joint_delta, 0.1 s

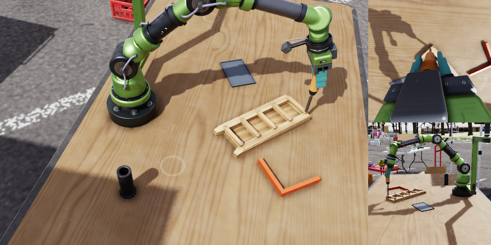R joints -8 39 3 64 -19 70 -23, 579 106 183, 28 8 -96, 24 -97 -2, 39. Camera 374 -795 888, -16 65 -74, 97 24 1

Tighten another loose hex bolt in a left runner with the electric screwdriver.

R542439516624596368490490
